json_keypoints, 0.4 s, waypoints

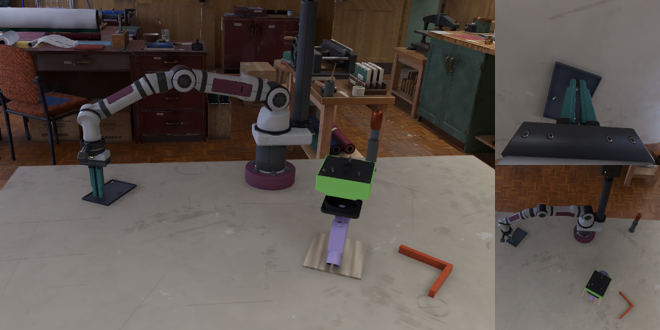R 101 -547 20, 0 0 -100, -27 -96 0, 6. Camera 1390 -289 674, -91 14 -40, 14 99 3
{"arm": {"points": [101.6, -547.2, 140.4, 104.6, -534.3, 20.4, 97.5, -559.4, 20.4]}}

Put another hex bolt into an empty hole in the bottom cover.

{"arm": {"points": [202.8, -511.1, 195.8, 224.2, -492.3, 78.8, 224.6, -512.3, 77.4]}}
